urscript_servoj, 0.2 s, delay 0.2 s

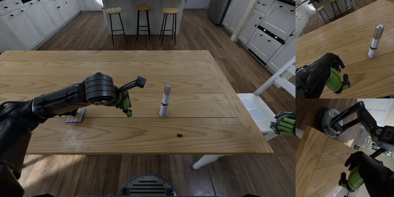R joints 39 92 -61 66 -29 89 -17, 360 -532 148, 72 44 -54, -65 70 -30, 10, tips 18 29 106, 18 65 108, 6 43 74, -10 41 66, -21 39 59. L joints 64 36 -64 132 52 -103 97, 383 72 180, -14 -25 -96, -97 -18 19, 10, tips 17 -29 106, 17 -65 108, 6 -43 74, -10 -40 66, -22 -39 60. Torso joints 393. Base. Head 0 50. Camera 98 -2 598, 64 0 -77, 0 -100 0
servoj([0.6886, 1.6005, -1.0649, 1.1542, -0.5116, 1.5464, -0.2998]) # right
rq_move(228) # right
set_thumb([0.018, 0.029, 0.106]) # right
set_index([0.018, 0.065, 0.108]) # right
set_middle([0.006, 0.043, 0.074]) # right
set_ring([-0.010, 0.041, 0.066]) # right
set_little([-0.021, 0.039, 0.059]) # right
servoj([1.1125, 0.6334, -1.1126, 2.3089, 0.9075, -1.7961, 1.6848]) # left
rq_move(228) # left
set_thumb([0.017, -0.029, 0.106]) # left
set_index([0.017, -0.065, 0.108]) # left
set_middle([0.006, -0.043, 0.074]) # left
set_ring([-0.010, -0.040, 0.066]) # left
set_little([-0.022, -0.039, 0.060]) # left
set_torso([0.393])
set_base([0.000, 0.000, 0.0000])
set_head([0.0003, 0.8715])

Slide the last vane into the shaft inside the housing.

servoj([0.6892, 1.6024, -1.0642, 1.1580, -0.5114, 1.5453, -0.2977]) # right
set_little([-0.021, 0.040, 0.059]) # right
servoj([1.0732, 0.3914, -1.2737, 2.2308, 0.7298, -1.7906, 1.7686]) # left
set_thumb([0.017, -0.030, 0.106]) # left
set_middle([0.006, -0.044, 0.074]) # left
